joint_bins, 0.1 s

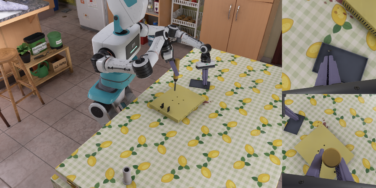R joints 104 18 -83 112 -96 90 -103, 431 13 267, 38 12 -92, 29 -96 -1, 31. L joints 69 49 -78 72 87 -70 -36, 572 317 22, 14 -21 -97, -83 -56 0, 2. Torso joints 328. Base. Camera 769 -1335 1153, -32 73 -61, 92 39 -2

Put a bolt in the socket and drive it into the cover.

128 128 128 128 128 128 128 0 128 128 128 129 128 127 129 0 128 128 128 128
